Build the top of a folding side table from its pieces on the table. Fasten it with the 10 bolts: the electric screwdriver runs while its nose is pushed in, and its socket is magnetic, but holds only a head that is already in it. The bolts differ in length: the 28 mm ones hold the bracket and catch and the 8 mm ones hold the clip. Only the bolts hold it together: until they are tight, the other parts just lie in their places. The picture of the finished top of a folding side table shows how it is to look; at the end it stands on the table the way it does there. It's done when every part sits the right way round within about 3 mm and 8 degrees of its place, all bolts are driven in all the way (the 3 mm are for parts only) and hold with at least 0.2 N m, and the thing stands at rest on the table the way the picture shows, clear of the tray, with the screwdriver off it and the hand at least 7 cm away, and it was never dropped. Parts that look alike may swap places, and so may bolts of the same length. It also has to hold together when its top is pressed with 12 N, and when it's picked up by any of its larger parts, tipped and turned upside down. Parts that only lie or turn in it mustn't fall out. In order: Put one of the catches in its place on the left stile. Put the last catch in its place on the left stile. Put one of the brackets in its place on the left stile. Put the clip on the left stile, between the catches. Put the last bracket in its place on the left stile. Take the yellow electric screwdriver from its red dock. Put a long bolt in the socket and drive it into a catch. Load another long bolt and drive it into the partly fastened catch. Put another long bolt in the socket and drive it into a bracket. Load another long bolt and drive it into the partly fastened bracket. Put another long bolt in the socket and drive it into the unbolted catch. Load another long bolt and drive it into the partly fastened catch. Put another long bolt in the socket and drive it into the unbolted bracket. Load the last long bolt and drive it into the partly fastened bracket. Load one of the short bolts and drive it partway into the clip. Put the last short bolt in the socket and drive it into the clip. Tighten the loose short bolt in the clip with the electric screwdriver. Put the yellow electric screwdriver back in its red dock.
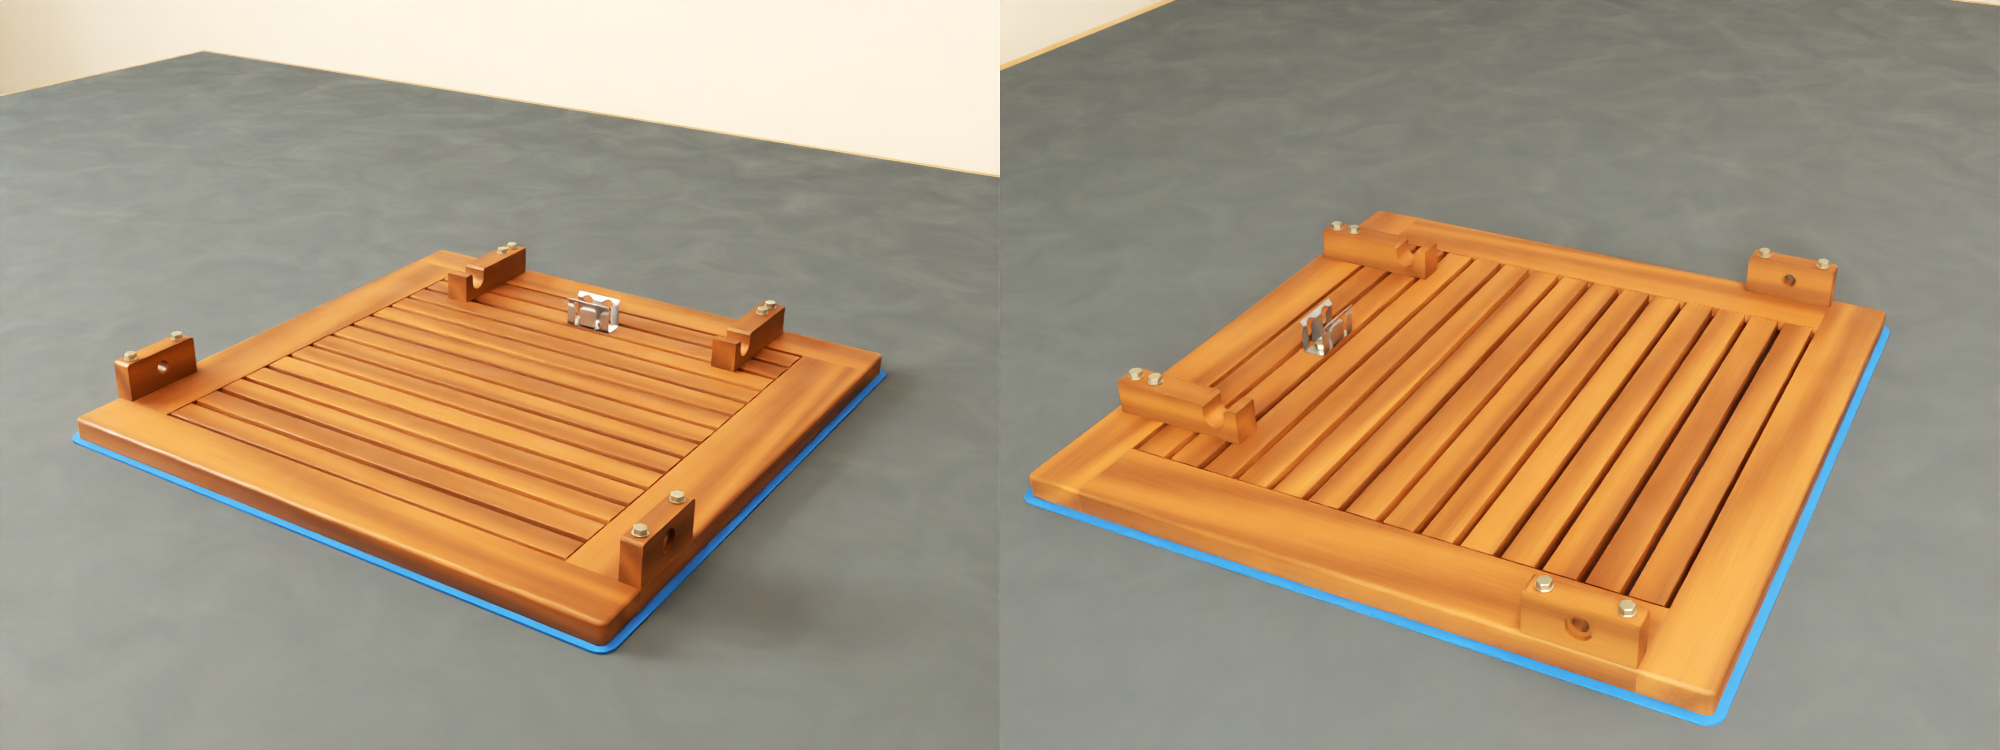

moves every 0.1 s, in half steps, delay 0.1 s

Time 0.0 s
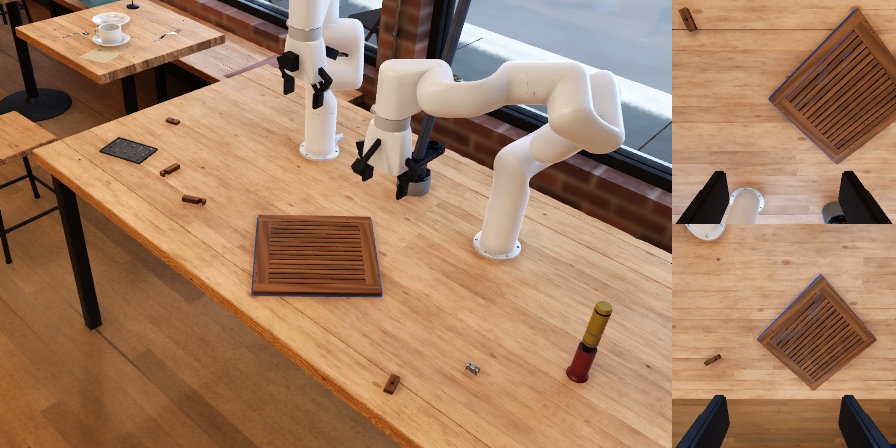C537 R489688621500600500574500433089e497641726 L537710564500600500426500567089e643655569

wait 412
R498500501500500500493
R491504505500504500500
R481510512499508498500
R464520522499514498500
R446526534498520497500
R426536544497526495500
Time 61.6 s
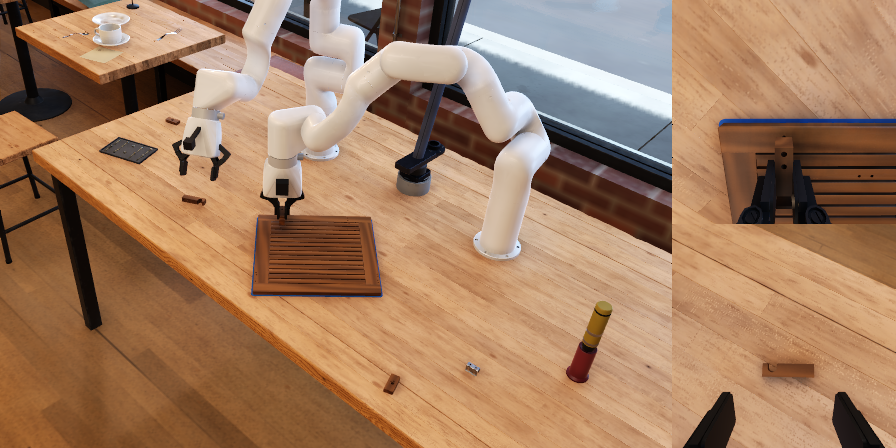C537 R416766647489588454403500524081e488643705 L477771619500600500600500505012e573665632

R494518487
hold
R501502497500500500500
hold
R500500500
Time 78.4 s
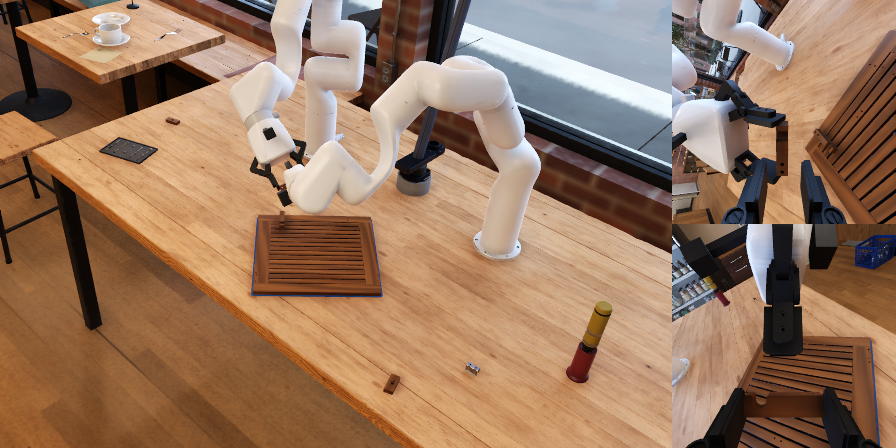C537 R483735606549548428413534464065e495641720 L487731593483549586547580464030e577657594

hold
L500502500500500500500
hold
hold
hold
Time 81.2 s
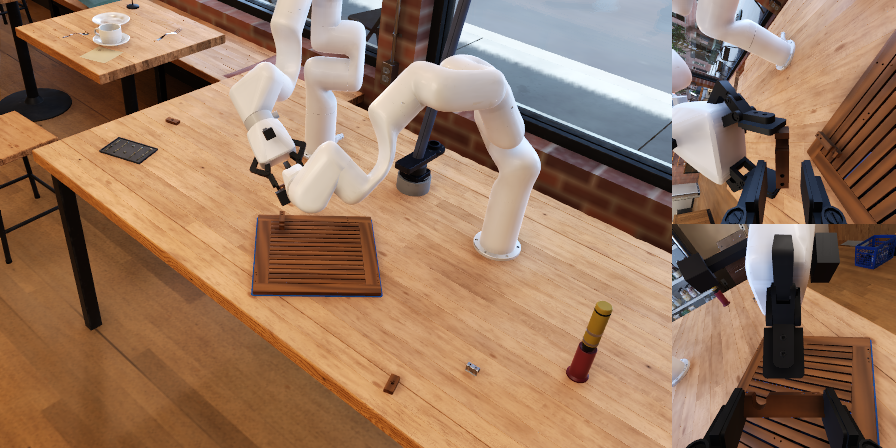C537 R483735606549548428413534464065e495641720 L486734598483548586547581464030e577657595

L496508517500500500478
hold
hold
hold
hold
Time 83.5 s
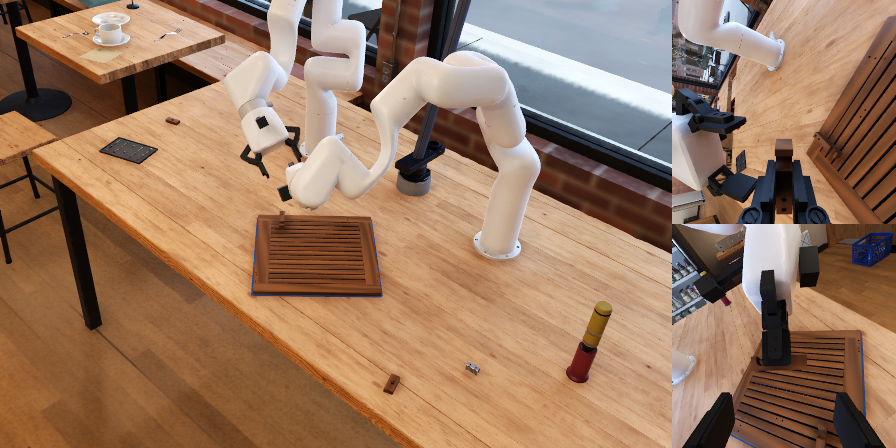C537 R477731615549549428413537467082e495642731 L488735599484554583537581455013e580655597

R445500586538532470500 L535524526462536538500
R440506589543538466500 L536524525460540539500
R442508588542540465500 L537526526461542536500
R441510591542544465500 L538526523460546534500
R439508592542544465500 L539528525461548531500
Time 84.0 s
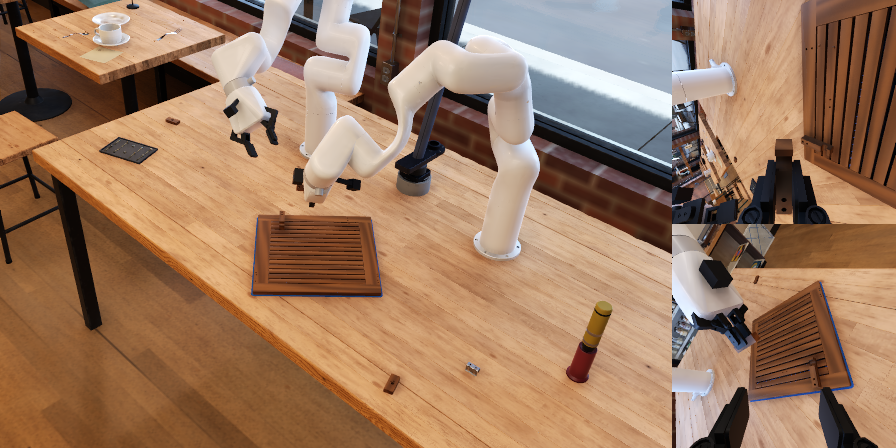C537 R462731636542559431423564508061e504645744 L497741605487573567491567426013e591647603

R439508592543546466500 L539528521461550529500
R438506590541548468500 L540528522462550526500
R436508594539550469500 L539526525464554525500
R434512595538552470500 L536526525464556522500
R434514595536554471500 L535528523464556518500
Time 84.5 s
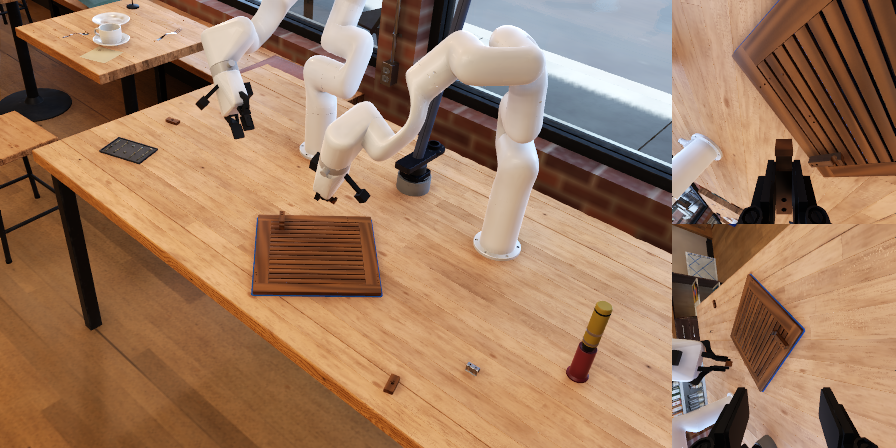C537 R447733660534571438459570558061e513646743 L507748611492589545443533425013e603643606

R440514589534554472500 L535528523465556512500
R438512590531556474500 L535528523466558509500
R440514589531556474500 L533528522468558508500
R436518591529558475500 L533530522468558506500
R440520589527558476500 L532528518471554502500
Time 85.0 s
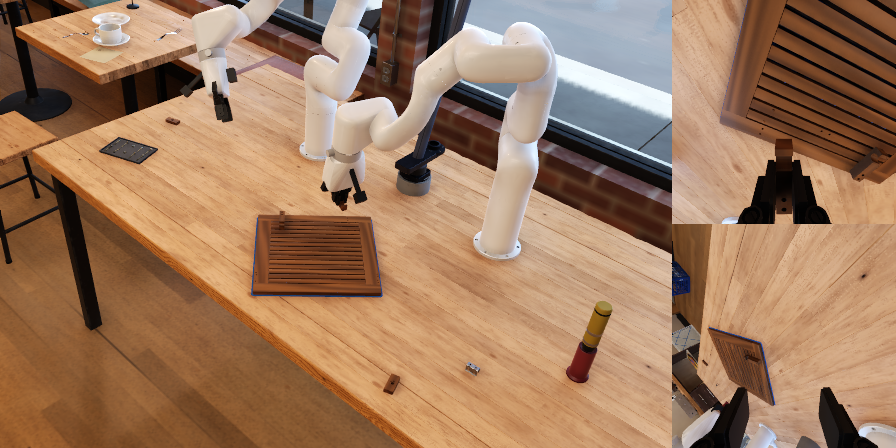C537 R430736684524581446512553584061e512644735 L516755617497598519409505460012e609642608

R439524592527560479500 L528530515476546499500
R439524592525562480500 L522542510483534499500
R438526590523562481500 L513550506490520499500
R436526591522564482500 L507552503
R440528586520562483500 L500540500498502501500
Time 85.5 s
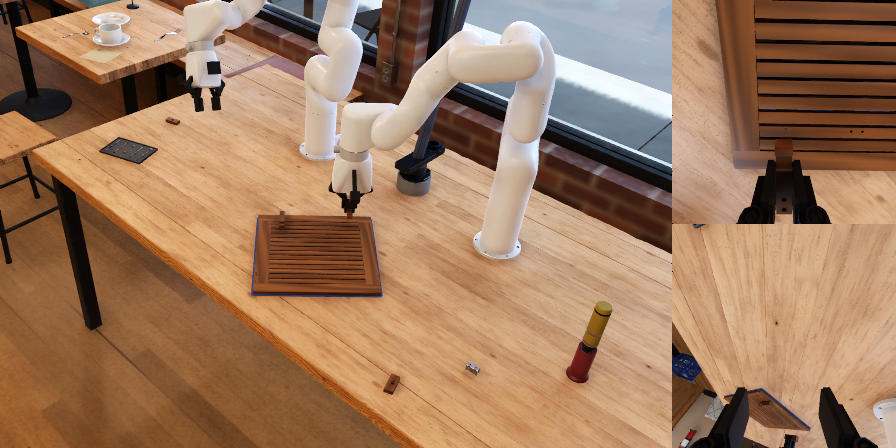C537 R415742707513588455565527571061e502641728 L522765620500600501400500494012e606642610

R442530588518566484500 L502534499
R442530585518566487500 L499518498
R439530587516566488500 L500508500
R439528585513566490500
R441530588512568493500
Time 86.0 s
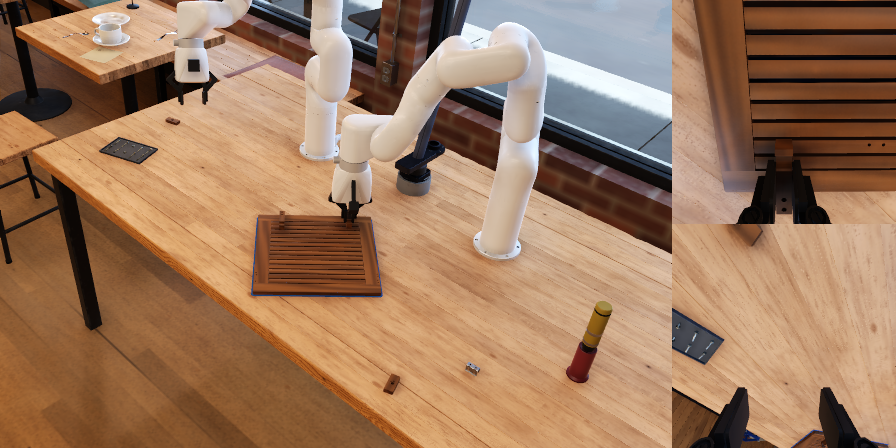C537 R399750730503593464596507526061e487642722 L522772620500600500400500495012e601644611

R448530586510564494500
R448530579509562495500
R451532568507556496500
R455536553505546497500
R468546529502530499500
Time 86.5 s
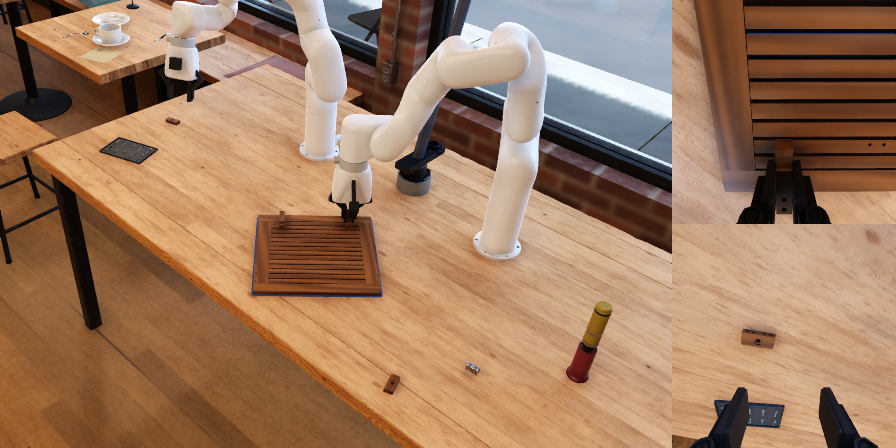C537 R385758751492596474595500469061e470647719 L522772620500600500400500495012e601644611

R477556512503518501500
R486556497501508502500
R492542491
R498524497501502502500
hold
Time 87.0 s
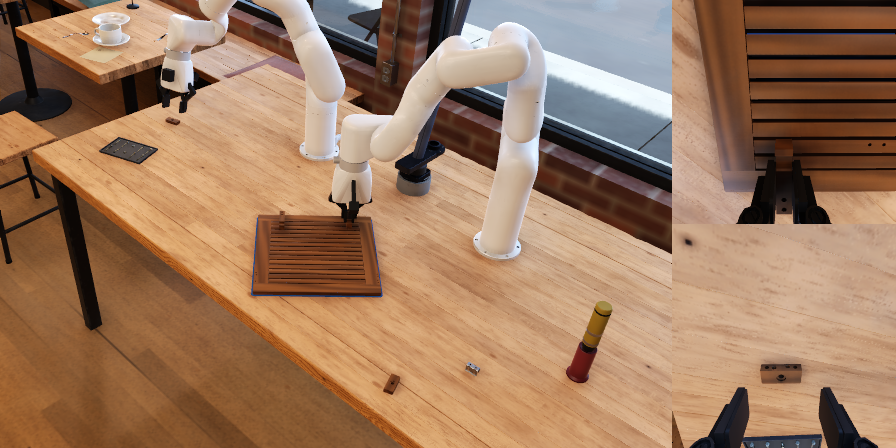C537 R380770755488597477589500454061e459653717 L522772620500600500400500495012e601644611

hold
R500500500
hold
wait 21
L500502500
L499506498
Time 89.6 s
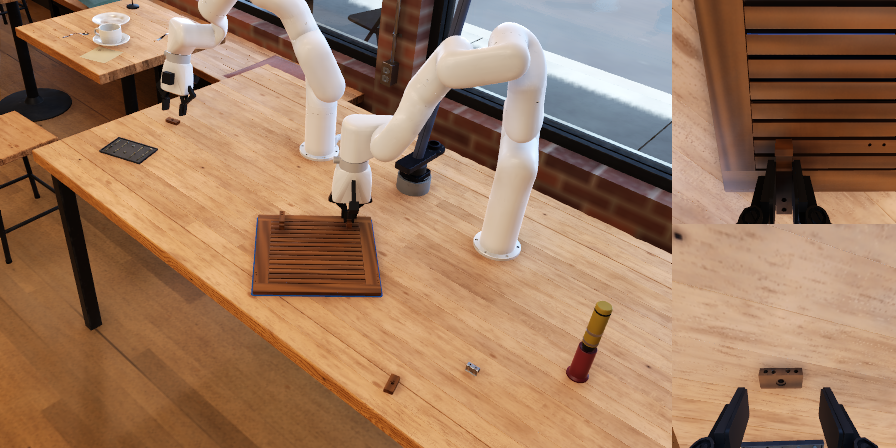C537 R379771754488597477589500454061e458654717 L522772620500600500400500495012e601644611

L501510497
L501510497
L500508500
L500506500
L500506500
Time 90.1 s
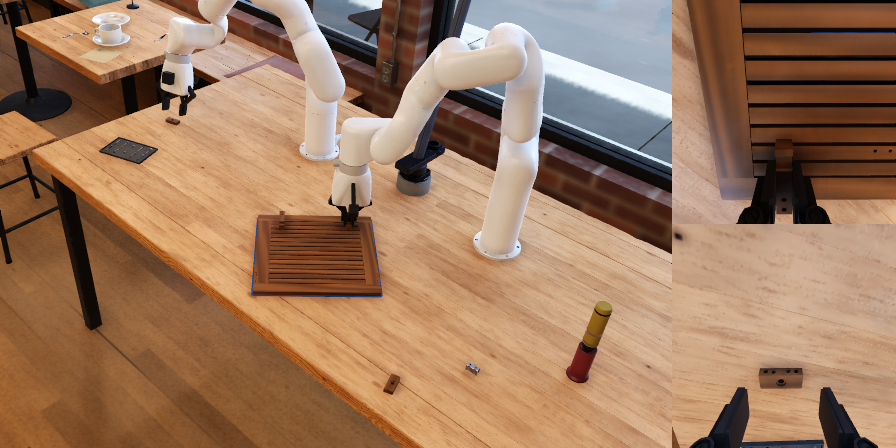C537 R379771754488597477589500454061e458654717 L522774620500600500400500495012e600644611

hold
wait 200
R500502500 L500504500500500500517
R497508499
R496516498500498500500 L500502500
R495524496
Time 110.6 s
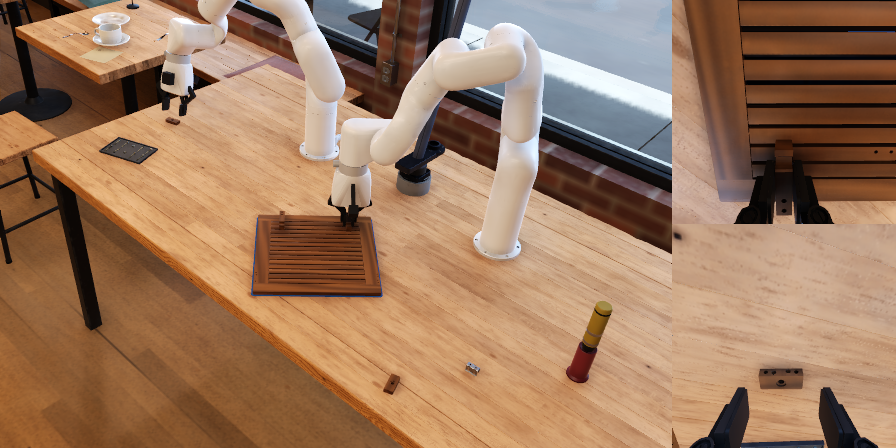C537 R379772754488597477589500454061e458654717 L522775620500600500400500495019e599644611

R495524496
R495522496
R496516498
R499510498
hold
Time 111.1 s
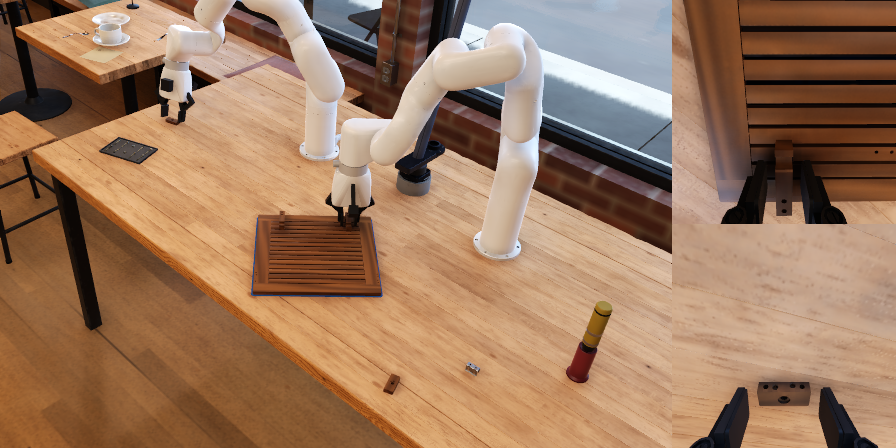C537 R378777753488597477589500455061e454657717 L522775620500600500400500495030e599644611

hold
R500500500500500500475
hold
hold
hold
hold
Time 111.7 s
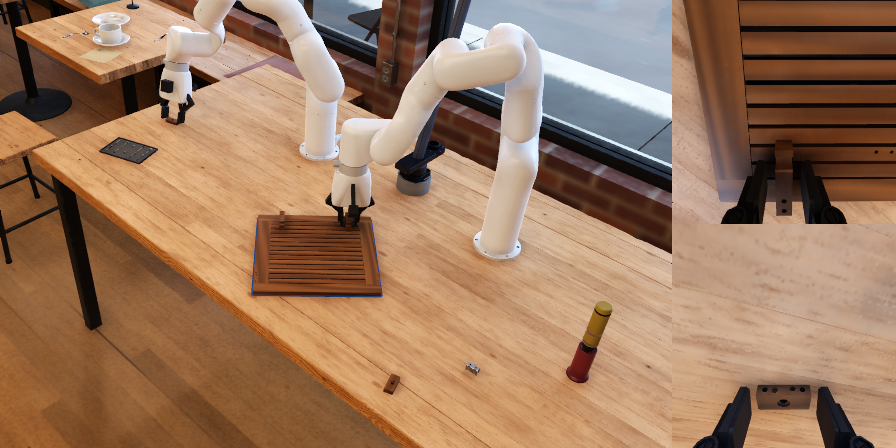C537 R378778753488597477589500455053e454657717 L522775620500600500400500495030e599644611

hold
hold
hold
hold
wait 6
R500494500 L500496500
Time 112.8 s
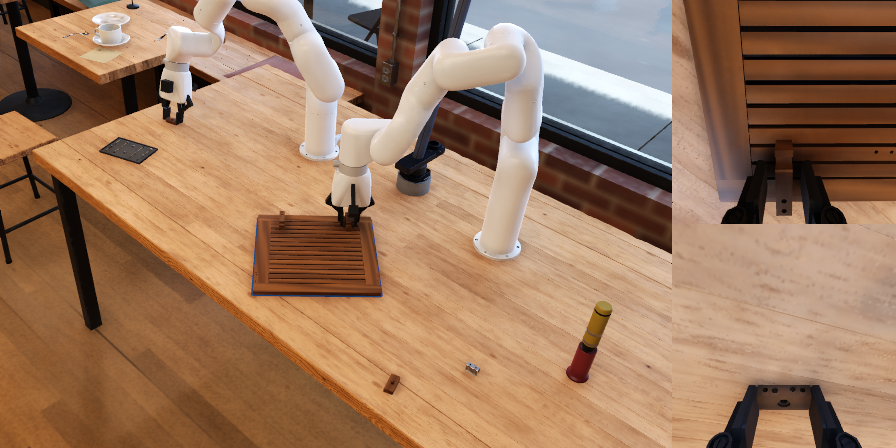C537 R378778753488597477589500455044e454657717 L522775620500600500400500495030e599644611

R500482500 L500488500
R502462499 L500474500
R506438494499498498500 L500460500500498500500
R515424479500494496500 L496446498503492501496
R531426455500488493500 L494440494507482503500
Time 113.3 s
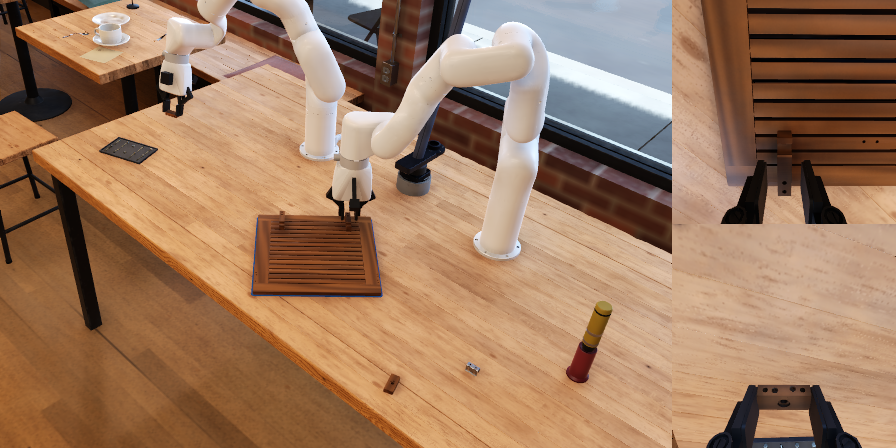C537 R379768753488597477589500455044e458654717 L522769620499600500400499494030e603643610

R549444427498482489500 L490444487510470505500
R561462415497480488500 L488458481515458505500
R566476410496478486500 L486470478519452505500
R565478408496478486500 L481470481520450506500
R562472410494478487500 L478470480521448503500
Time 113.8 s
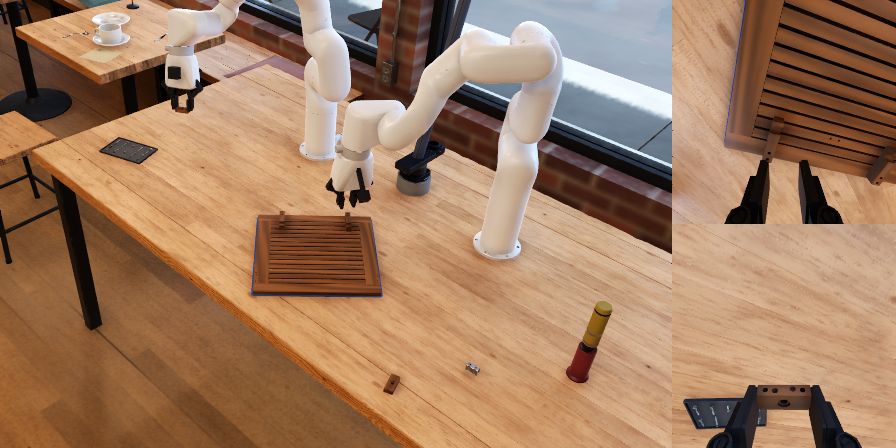C537 R393757733501597474595491471044e476645717 L519757616493599511408498462026e612641607

R562472410494478487500 L481470481523448502500
R564472409494478487500 L482472478523448500500
R563472412494480487500 L482470478523450500500
R563474412492480486500 L480470479525450499500
R561476408490478487500 L480470479527450498500
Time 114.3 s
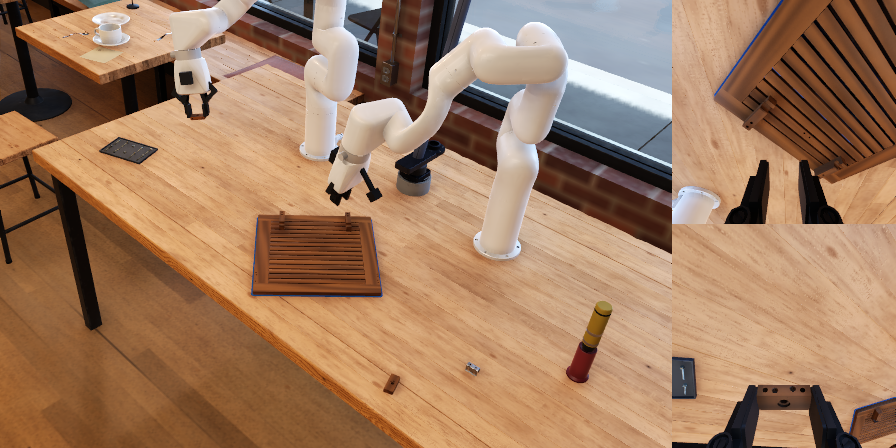C537 R409750710516594471597480489044e492641722 L514749611483595525435509425026e616641606

R557478410491478489500 L480474479527452495500
R561480408491480489500 L479472478529454494500
R563482407491480489500 L479470478530454491500
R563484407490480487500 L480472475530454491500
R559484409488480488500 L480472479530456491500
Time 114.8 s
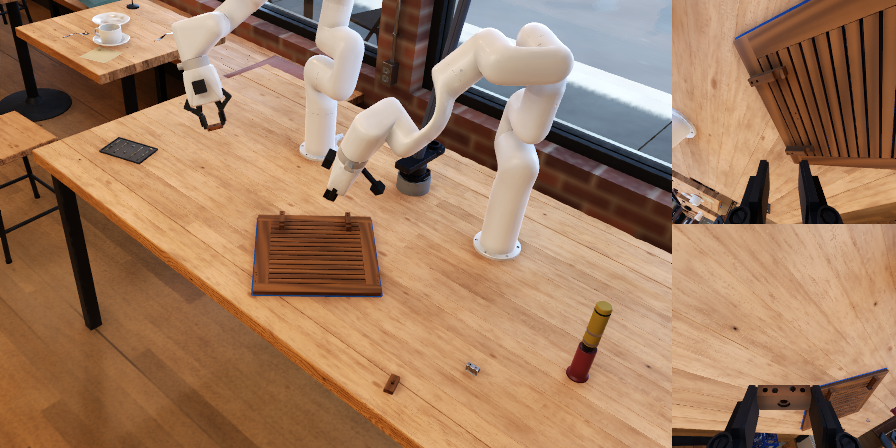C537 R425744687531590469595471509044e499641726 L509742605474588540473533409026e616641605

R563486407488480488500 L481476474532456487500
R563488407486480490500 L480476475534456486500
R563488407486482490500 L479480478533458484500
R562490410486484490500 L480478475534460483500
R566492412486482490500 L478476476534462483500
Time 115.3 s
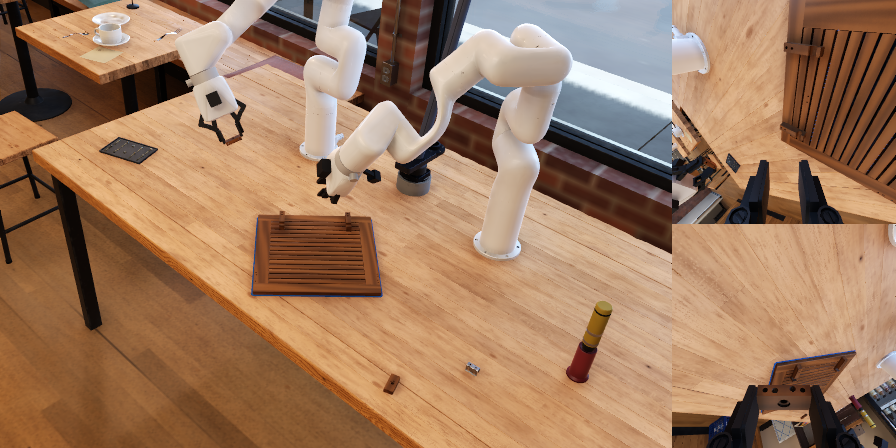C537 R441741663545583466589464529044e500641725 L504735599466579552513559420026e613641603

R566494412484482489500 L478478471536460482500
R565492411484484489500 L477478474536464482500
R564490409485484491500 L480480472537464480500
R562492410485484491500 L480478475537466480500
R561496408482484490500 L478482480535470481500e466508498
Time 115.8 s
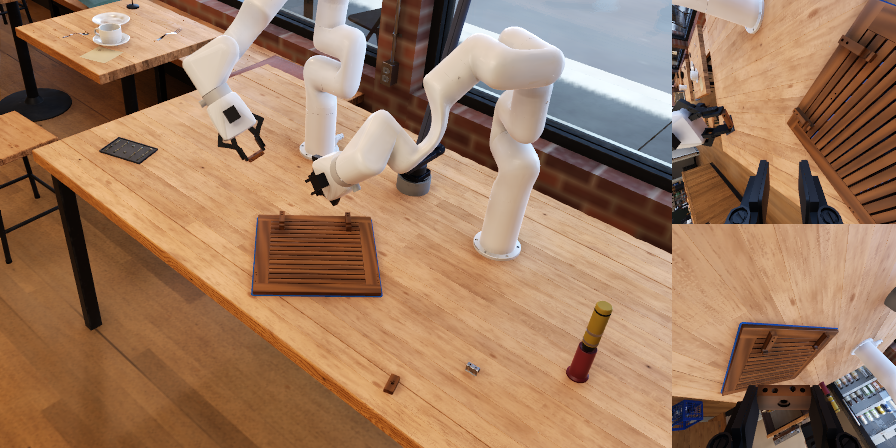C537 R458739639557574465579461547044e497641720 L498729592459566563547574453026e607642602

R560498411482486490500 L476490491532476483500
R561494408482486490500 L474502507524482485500
R560496414483488492500 L474518519514488492500
R558500419483488492500 L478522525508494497500
R552500425484490493500 L486520523
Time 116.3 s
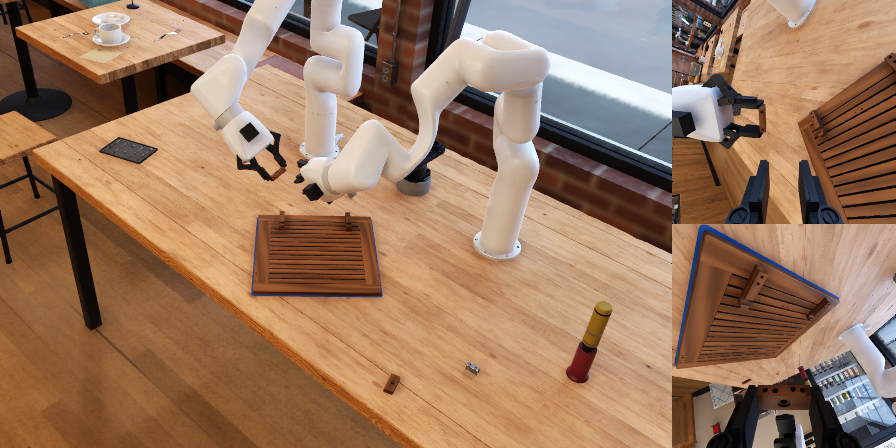C537 R474738617568563463568463563044e492642709 L492730593455558568563575478026e599645602

R537500442487492494500 L493510511500500500500
R523500462491496496500
R512500478 L499500503
R504498491497500499500
R499500498
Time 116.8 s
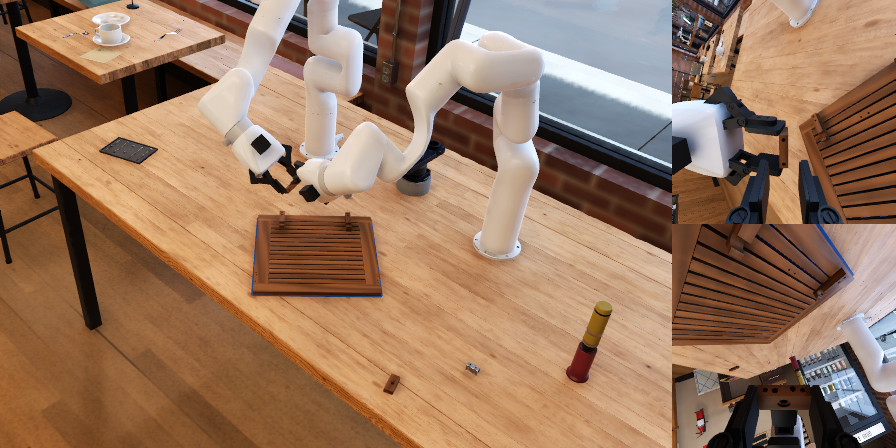C537 R482738605573557462563466569044e490644701 L490732595455557569563575479026e597645602

hold
hold
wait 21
L497502502
L495506508
L491514515
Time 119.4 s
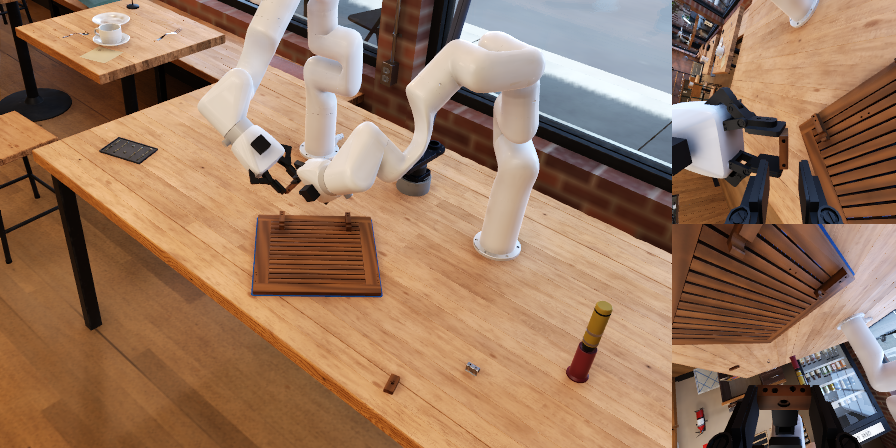C537 R482738605573557462563466569044e489644701 L490732595455557569563575479026e597645602

L484522524
L480526529
L484522527
L487516520
L491512512500498500500
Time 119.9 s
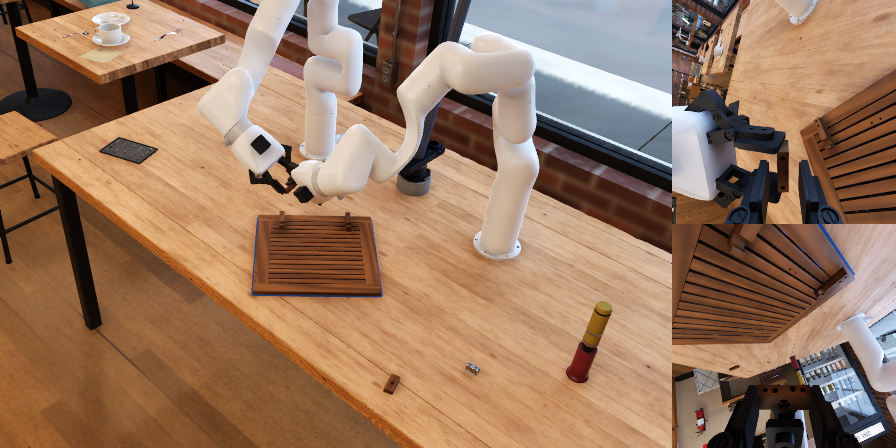C537 R482738605573557462563466570044e489644701 L487737601456557569563575479026e593647603

L493510511500500500474
L496504505500500500500
hold
hold
hold
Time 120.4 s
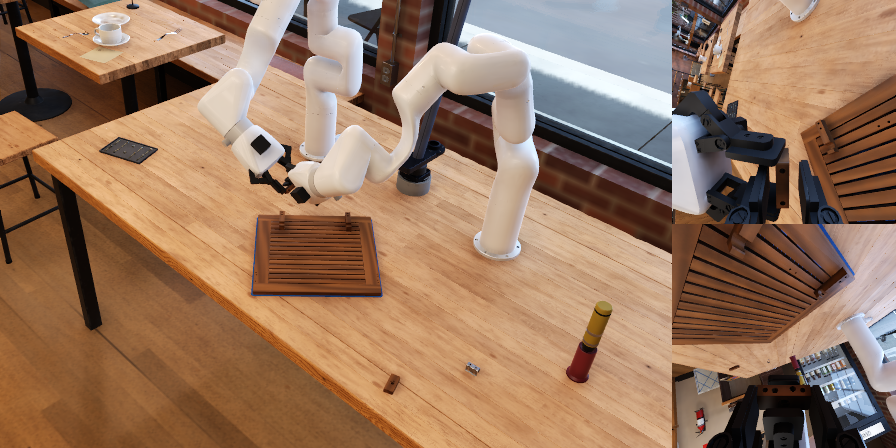C537 R482738605573557462563466569044e489644701 L485739603455557569563575479026e592647604

hold
hold
hold
hold
hold
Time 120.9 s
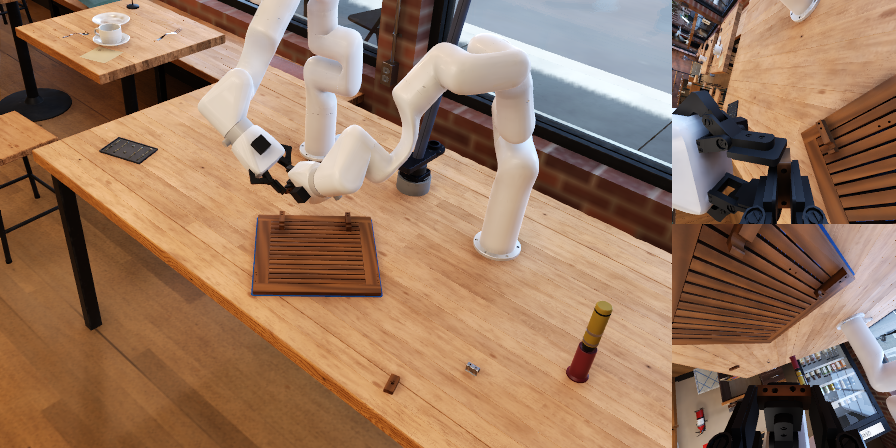C537 R482738605573557462563466570044e489644701 L485738603455557569563575479009e592647604

hold
hold
R500498500500500500517
hold
hold
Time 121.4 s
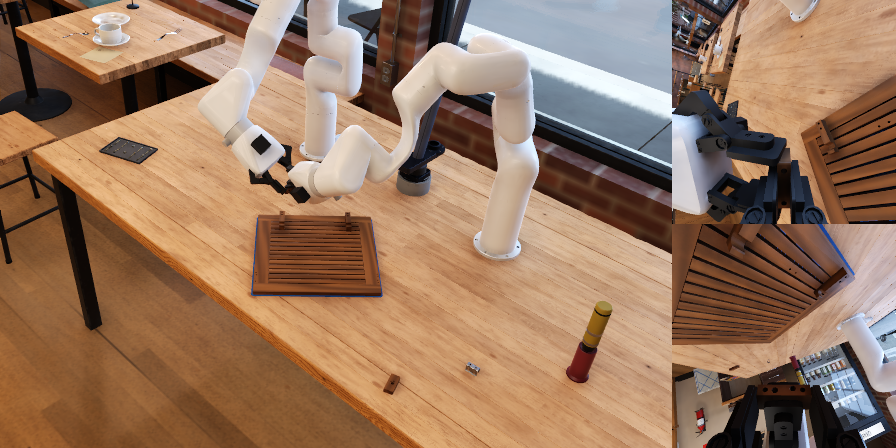C537 R482738605573557462563466569048e489644701 L485739603455557569563574479009e592647604

hold
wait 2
R497498502 L502496496
R487492506 L507490489
R471480513 L508490474497498495500
R455464523496500500500 L498498459491494485500
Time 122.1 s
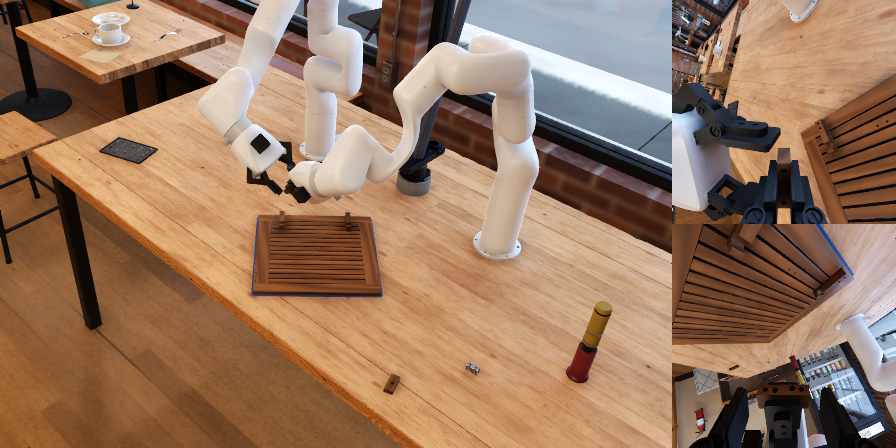C537 R481737606573557462563466570061e489644701 L486738602455557569563575479009e592647604

R446458534486498500469 L483510447484488474500
R443464545468494498500 L470524436477482463500
R445474553454490498500 L460538431471478457500
R446478557441490499500 L452548426465472451500
R449482558432492500500 L450556423460468450500e420554526
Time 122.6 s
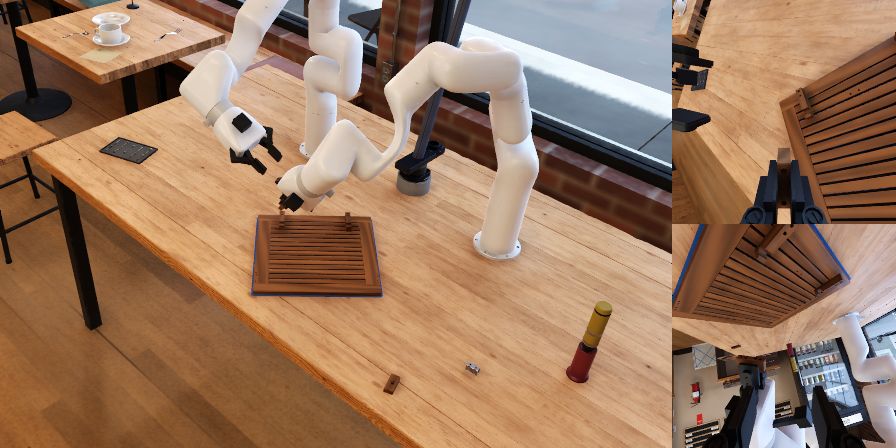C537 R468728615574548454561481577044e488643706 L481742588465577554582553478009e586650604

R450486559432494500500 L452558422457466454500
R450486557433498502500 L456558429457466456500
R454488552437500504500 L461556433458466462500
R460492546443502502500 L464554442463472471500
R470492535454502502500 L474556457471480480500
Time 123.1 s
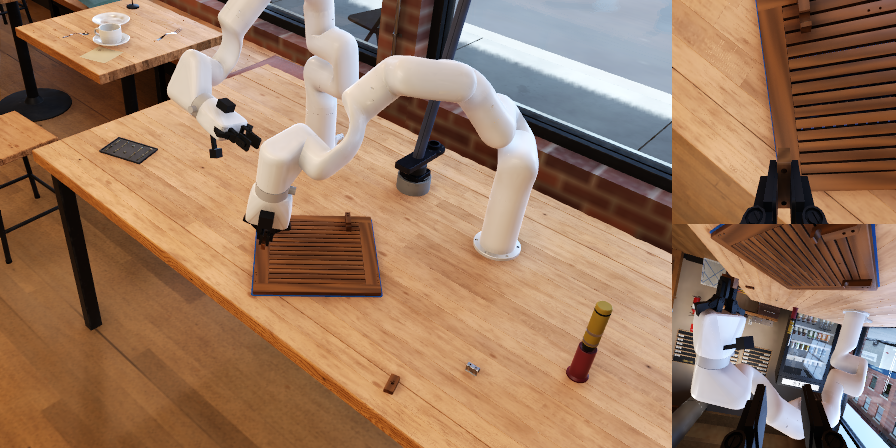C537 R455724630575517436558529576030e480645705 L469756569491598515599510495009e565667609

R478494525467502499500e466516479 L483556473481486488500
R484494517478500499500 L492554491
R491498508488500500500 L496548498
R495498503 L500536500
L500524500
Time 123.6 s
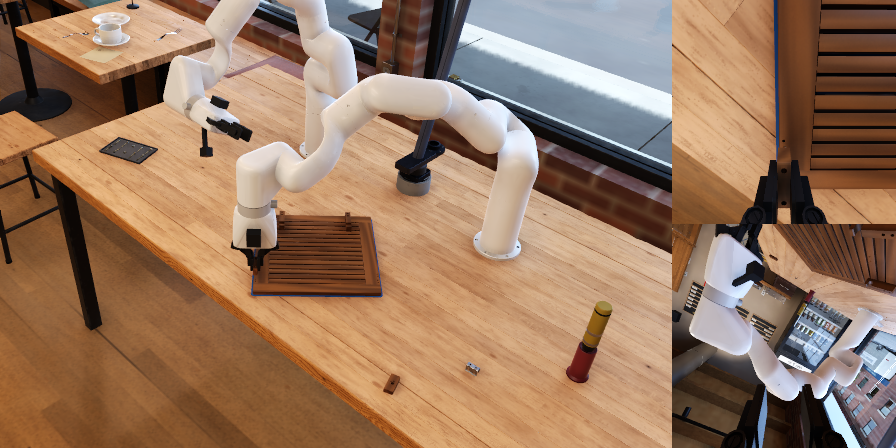C537 R450722636574501433558550564030e473648702 L465769562500600500600500505009e557680610

hold
hold
hold
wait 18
L500502500
L500506500
